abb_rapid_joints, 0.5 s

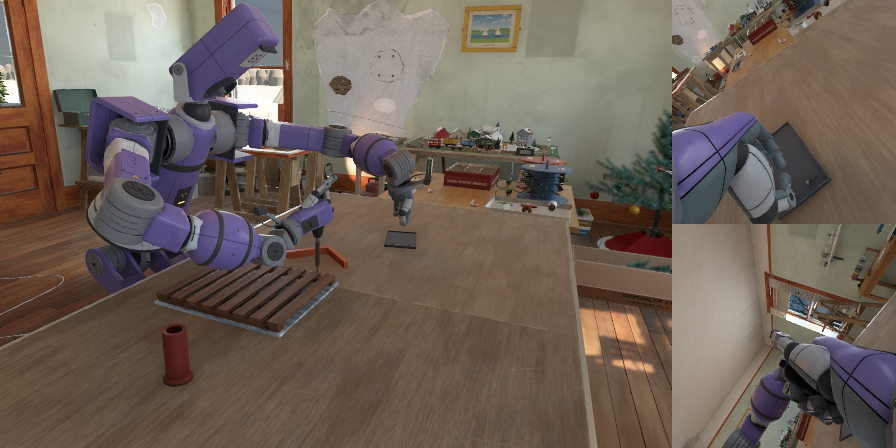R joints 104 47 -105 106 56 46 108, 458 19 985, -38 85 36, 92 35 14, 0, tips 67 95 80, 21 34 77, 5 29 63, -11 27 58. L joints 115 41 -89 75 61 -107 132, 588 332 825, 2 -6 -100, 17 -98 6, 0, tips 17 -36 106, 18 -58 108, 7 -43 74, -10 -40 66. Torso joints 326. Base. Camera 970 -969 1237, -40 87 -29, 90 43 2
T_ROB_R: MoveAbsJ [104.5,47.5,-104.6,106.2,56.4,45.6,108.3], vmax, fine, tool0;
T_ROB_R: g_MoveTo 0.0;
T_ROB_R: Set_thumb [66.7,94.7,79.5];
T_ROB_R: Set_index [20.9,34.5,76.6];
T_ROB_R: Set_middle [5.0,28.8,62.6];
T_ROB_R: Set_ring [-11.3,27.0,57.8];
T_ROB_L: MoveAbsJ [115.4,41.1,-89.2,75.3,60.7,-107.3,131.6], vmax, fine, tool0;
T_ROB_L: g_MoveTo 0.0;
T_ROB_L: Set_thumb [17.3,-36.2,106.4];
T_ROB_L: Set_index [18.5,-57.9,107.8];
T_ROB_L: Set_middle [6.6,-43.0,74.3];
T_ROB_L: Set_ring [-9.8,-40.5,66.4];
Set_torso [326.2];
Set_base [0.0,0.0,0.0];

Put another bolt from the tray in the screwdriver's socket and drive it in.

T_ROB_R: MoveAbsJ [104.4,47.4,-104.8,106.2,56.2,45.5,108.2], vmax, fine, tool0;
T_ROB_R: Set_thumb [63.7,96.0,79.3];
T_ROB_R: Set_index [21.1,34.3,73.2];
T_ROB_R: Set_middle [4.8,30.0,60.1];
T_ROB_R: Set_ring [-11.0,28.6,57.1];
T_ROB_L: MoveAbsJ [112.0,39.3,-90.6,70.8,61.2,-104.4,136.0], vmax, fine, tool0;
T_ROB_L: Set_thumb [17.0,-35.6,106.8];
T_ROB_L: Set_index [18.1,-57.7,108.5];
T_ROB_L: Set_middle [6.6,-43.1,74.5];
T_ROB_L: Set_ring [-9.8,-40.5,66.5];
Set_torso [327.7];
Set_base [-0.2,0.0,0.0];
